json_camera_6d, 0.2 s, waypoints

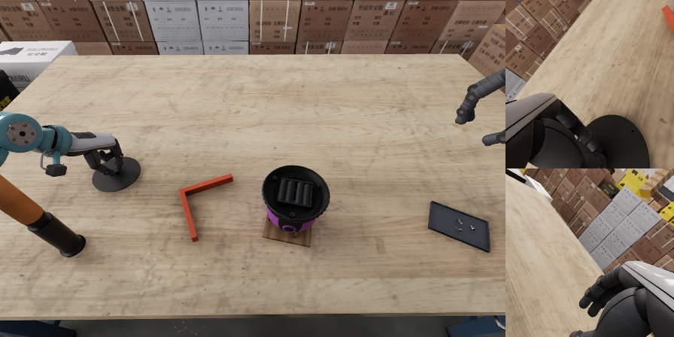R 346 -64 376, -9 49 87, -41 -81 41, 29, tips 15 25 124, 24 69 125, 6 69 125. L -349 1 625, 0 65 76, -52 65 -55, 0, tips 15 -36 124, 16 -55 125, 7 -45 64. Base. Head 0 50. Camera 500, 0 -64 -77
{"right": {"position": [0.346, -0.064, 0.376], "rotation": [-0.908, 0.319, -0.271, -0.409, -0.813, 0.414], "gripper": 0.029, "thumb": [0.015, 0.025, 0.124], "index": [0.024, 0.069, 0.125], "middle": [0.006, 0.069, 0.125]}, "left": {"position": [-0.349, 0.001, 0.625], "rotation": [0.857, 0.393, -0.333, -0.515, 0.653, -0.555], "gripper": 0.000, "thumb": [0.015, -0.036, 0.124], "index": [0.016, -0.055, 0.125], "middle": [0.007, -0.045, 0.064]}, "base": [0.000, 0.000, 0.000], "head": [0.001, 0.871]}

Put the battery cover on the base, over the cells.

{"right": {"position": [0.346, -0.064, 0.376], "rotation": [-0.908, 0.319, -0.271, -0.409, -0.813, 0.414], "gripper": 0.030, "thumb": [0.015, 0.025, 0.124], "index": [0.024, 0.069, 0.126], "middle": [0.006, 0.069, 0.125]}, "left": {"position": [-0.349, -0.019, 0.602], "rotation": [0.839, 0.405, -0.364, -0.545, 0.611, -0.574], "gripper": 0.000, "thumb": [0.016, -0.043, 0.122], "index": [0.017, -0.049, 0.123], "middle": [0.007, -0.044, 0.064]}, "base": [0.000, 0.000, 0.000], "head": [0.001, 0.872]}
